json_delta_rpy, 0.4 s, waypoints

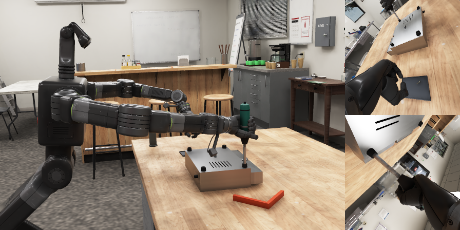R 736 -306 972, 93 -35 -10, 33 93 -19, 0, tips 37 65 102, 19 34 73, 6 32 73, -9 28 70, -20 27 69. L 586 193 839, 0 -1 -100, -47 88 -1, 4, tips 18 -33 106, 18 -61 108, 6 -43 74, -10 -40 66, -21 -39 59. Base. Camera 179 -1571 1303, 17 97 -19, 98 -18 -4

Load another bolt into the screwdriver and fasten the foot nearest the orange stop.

{"right": {"position": {"x": 0.1, "y": 0.2, "z": -4.2}, "rotation": {"roll": 0.0, "pitch": -0.4, "yaw": 0.0}, "thumb": {"thumb_x": -2.5, "thumb_y": 8.3, "thumb_z": -4.6}, "index": {"index_x": 2.3, "index_y": 10.0, "index_z": -21.0}, "middle": {"middle_x": -0.4, "middle_y": 12.0, "middle_z": -17.0}, "ring": {"ring_x": -1.1, "ring_y": 14.1, "ring_z": -21.7}, "little": {"little_x": -2.2, "little_y": 14.0, "little_z": -21.9}}, "left": {"position": {"x": 0.1, "y": -0.4, "z": 0.7}, "rotation": {"roll": 0.0, "pitch": 0.2, "yaw": 0.3}, "thumb": {"thumb_x": 0.0, "thumb_y": -0.1, "thumb_z": 0.5}, "index": {"index_x": 0.0, "index_y": 0.3, "index_z": 0.3}, "middle": {"middle_x": 0.0, "middle_y": -0.3, "middle_z": 0.1}, "ring": {"ring_x": 0.0, "ring_y": -0.3, "ring_z": -0.7}, "little": {"little_x": -0.7, "little_y": 0.0, "little_z": -0.6}}, "base": {"forward": 0.1, "left": -0.4, "turn_left": 0.0}}
